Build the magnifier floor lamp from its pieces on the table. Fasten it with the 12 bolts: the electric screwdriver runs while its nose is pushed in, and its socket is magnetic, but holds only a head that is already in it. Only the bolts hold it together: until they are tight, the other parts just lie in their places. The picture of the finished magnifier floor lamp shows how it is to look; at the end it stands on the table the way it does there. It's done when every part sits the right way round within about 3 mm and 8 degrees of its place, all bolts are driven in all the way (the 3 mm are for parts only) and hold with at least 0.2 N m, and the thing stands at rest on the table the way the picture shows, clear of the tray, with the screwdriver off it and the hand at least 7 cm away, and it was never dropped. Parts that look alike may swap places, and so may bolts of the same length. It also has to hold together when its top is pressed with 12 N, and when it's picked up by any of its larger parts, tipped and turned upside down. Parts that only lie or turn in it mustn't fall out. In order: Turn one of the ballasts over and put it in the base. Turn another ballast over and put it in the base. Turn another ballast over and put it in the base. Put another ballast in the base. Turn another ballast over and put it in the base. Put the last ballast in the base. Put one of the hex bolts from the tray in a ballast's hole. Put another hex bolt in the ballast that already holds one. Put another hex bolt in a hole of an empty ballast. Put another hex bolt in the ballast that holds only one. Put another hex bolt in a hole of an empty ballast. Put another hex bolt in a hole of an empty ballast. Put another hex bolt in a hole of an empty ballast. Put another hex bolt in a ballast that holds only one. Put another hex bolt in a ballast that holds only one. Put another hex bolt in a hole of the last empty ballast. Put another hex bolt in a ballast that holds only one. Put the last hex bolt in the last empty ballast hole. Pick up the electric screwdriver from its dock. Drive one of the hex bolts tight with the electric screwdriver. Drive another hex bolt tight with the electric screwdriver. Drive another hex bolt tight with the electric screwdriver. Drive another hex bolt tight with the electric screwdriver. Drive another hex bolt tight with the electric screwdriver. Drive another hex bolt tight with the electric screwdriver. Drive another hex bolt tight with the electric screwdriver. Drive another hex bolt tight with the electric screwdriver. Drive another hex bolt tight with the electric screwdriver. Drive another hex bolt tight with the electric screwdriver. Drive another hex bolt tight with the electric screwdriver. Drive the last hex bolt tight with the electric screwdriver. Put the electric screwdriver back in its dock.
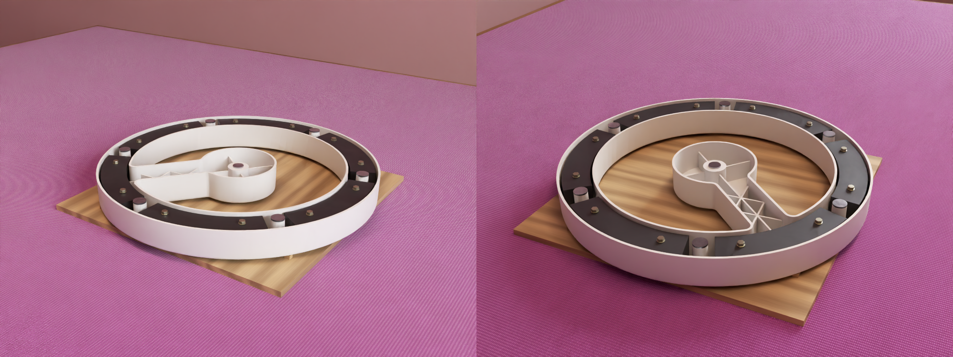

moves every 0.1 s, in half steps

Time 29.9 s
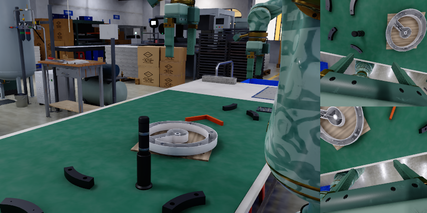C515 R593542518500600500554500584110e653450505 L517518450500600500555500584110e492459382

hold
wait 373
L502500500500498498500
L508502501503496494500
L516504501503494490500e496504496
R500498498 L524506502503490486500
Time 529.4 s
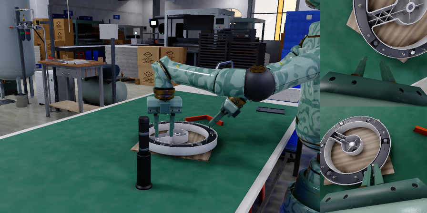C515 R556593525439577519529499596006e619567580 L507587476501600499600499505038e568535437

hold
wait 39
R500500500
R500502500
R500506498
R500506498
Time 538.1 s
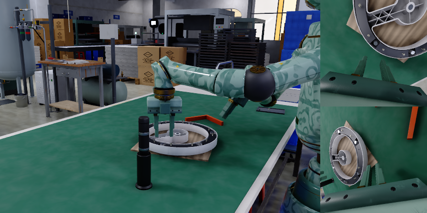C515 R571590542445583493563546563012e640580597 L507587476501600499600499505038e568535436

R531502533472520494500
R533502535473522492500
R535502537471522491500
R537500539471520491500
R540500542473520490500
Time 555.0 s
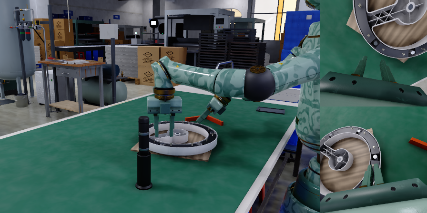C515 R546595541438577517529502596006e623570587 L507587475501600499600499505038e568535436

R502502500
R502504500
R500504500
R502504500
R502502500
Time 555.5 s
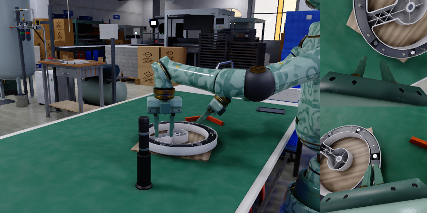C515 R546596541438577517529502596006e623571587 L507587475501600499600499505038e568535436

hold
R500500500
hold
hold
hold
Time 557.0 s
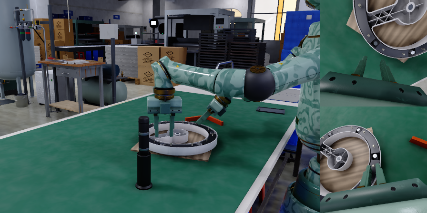C515 R546596541437576517529503596012e623571588 L507587476501600499600499505038e568535436

R500498500
R500496500
R502486500
R503474506502498498500
R510466525508494497500
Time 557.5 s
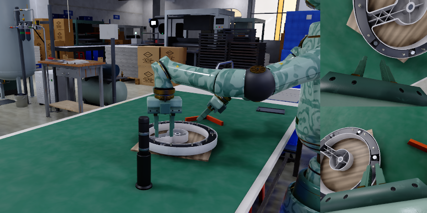C515 R546592542438577517527501596012e623570587 L507587475501600499600499505038e568535436

R516466544515488493500e501492530
R521482562521484490500
R523496574525480488500
R527500581527478486500e518490564
R529498583527478486500
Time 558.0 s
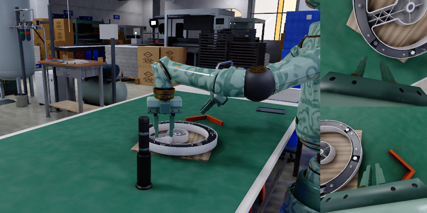C515 R553589561442578523509478597012e626569601 L507587476501600499600499505038e568535437

R527498583527478486500
R527500583528478484500
R527502583526480484500e524476564
R527502583526480484500
R527500583526478484500
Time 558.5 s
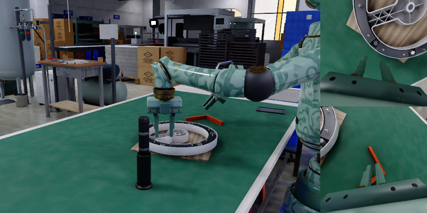C515 R560590584448579531484455588012e633563618 L507587476501600499600499505038e568535436

R527498583524478482500
R523496580524478482500
R521496578524478482500
R523500576524480482500
R523500578522480482500
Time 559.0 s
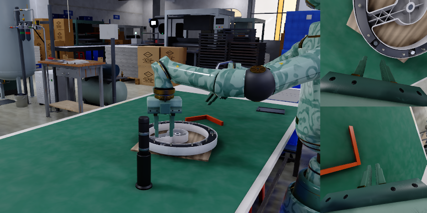C515 R566589604453580538461443572012e643555633 L507587476501600499600499505038e568535436

R523500580522478482500
R525500583522478482500
R527498581522478480500
R527496579522478480500
R529494581520478480500
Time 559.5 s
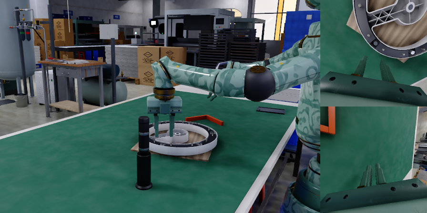C515 R573589629459579546434440545012e654546643 L507587476501600499600499505038e568535436

R529494583520478480500
R529496583520478480500
R527498583520478478500
R525500581520480478500e531468517
R525500577520480478500
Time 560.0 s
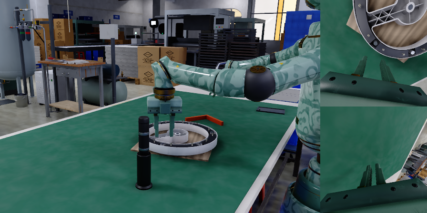C515 R580589652466578553416450519012e665538649 L507587476501600499600499505038e568535436

R527500579518478478500
R527500581518478478500
R527498581518478478500
R525496579518480476500
R525494579518480476500
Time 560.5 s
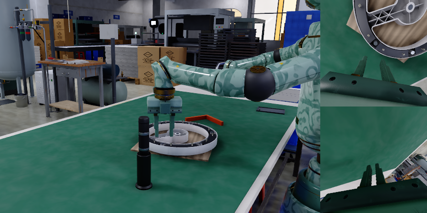C515 R587588675472575560405470493012e672532651 L507587476501600499600499505038e568535436

R525492577516480475500
R527492579516480475500
R525496575516480475500
R523498562514484479500
R517498552510488483500
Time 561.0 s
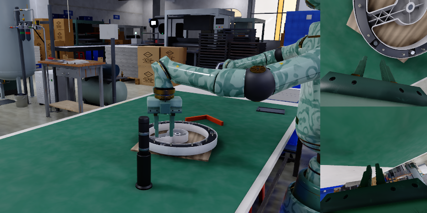C515 R593587695477572565404494473012e675529652 L507587476501600499600499505038e568535436

R515498539507490487500
R510498525505494492500
R505498510504496496500
hold
R502500500500500500500
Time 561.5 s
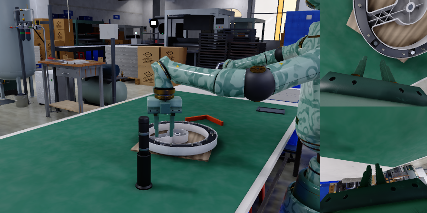C515 R595587699478571567405500469012e676529652 L507587476501600499600499505038e568535436

hold
hold
hold
B500502499
B500508494
B500516487
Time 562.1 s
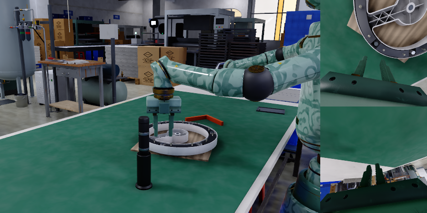C515 R596588699479571567405500470012e676529650 L507586476501600499600499505038e567535436

B500525481
B501534475
B501541469
B502549463
B502555459
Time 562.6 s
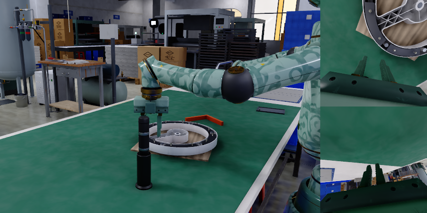C515 R611588686487571569402500482012e684529631 L496586475501600499600499492038e552535429

B502558457
B502562453
B503564451
B503565451
B503564452
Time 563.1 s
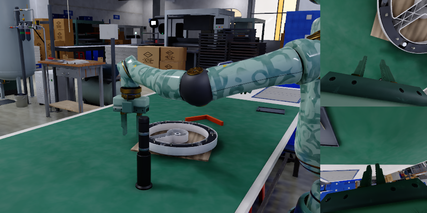C515 R631587663500571570400500500012e692529596 L479587477501600499597499474038e527535422

B502562454
B502558457
B502553460
B502547464
B501540470
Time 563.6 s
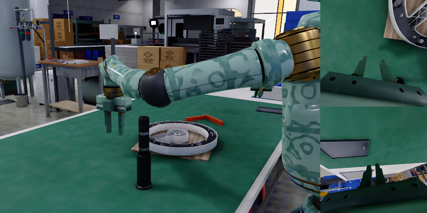C515 R644587641510571570401500515012e694529565 L465587481501600499592499460038e503535419

B500532476
B500524482
B500515489
hold
hold
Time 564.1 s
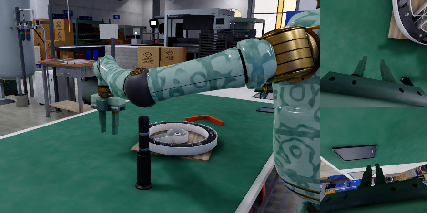C515 R647587634514571569402500520012e694529553 L461587482501600499590499455038e494535419

R502500500
hold
hold
hold
hold
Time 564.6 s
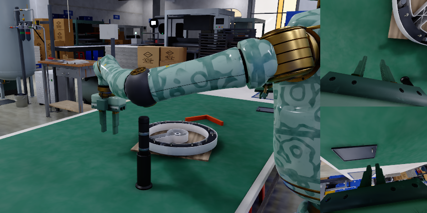C515 R647587634514571569402500520012e694529553 L461587482500600499590499456038e494535419

hold
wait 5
R502506496
R505518494
R509536491500502500500
R513552487500504500500
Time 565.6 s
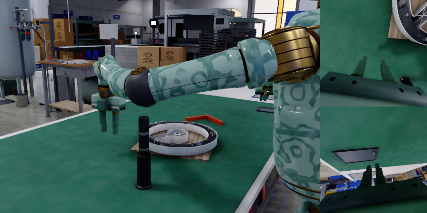C515 R648592633514571569402500520012e694530553 L461587482500600499590499456038e494535419

R513546487
R509532491500502500500
R507516495
hold
hold
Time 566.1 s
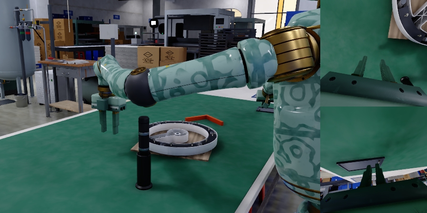C515 R650600631516571568403500522012e694532552 L461587482500600499590499456038e494535419

hold
hold
R500500500
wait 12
R500500504
R499502512
R494504524500498500500
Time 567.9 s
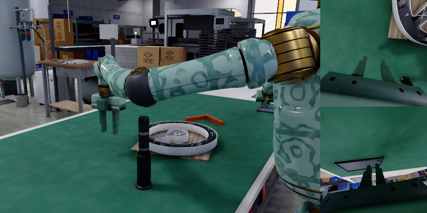C515 R650600633516571568402500522012e693533552 L461587482500600499590499456038e494535419

R491508535500496500500
R491510537
R491512531502498500500
R494510522502498500500
R497508510
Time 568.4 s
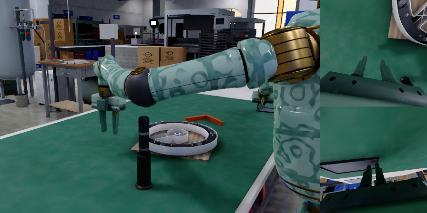C515 R648604642514571569402500520012e686537555 L461587482500600499590499456038e494535419

R502506500
R506502497
R506498497
R506498497
R504502496
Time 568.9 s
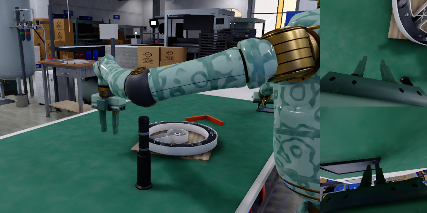C515 R649604641514571569402500520012e686537554 L461587482500600499590499456038e494535419

R502504498
R500504500
R500504500
R500504500
hold
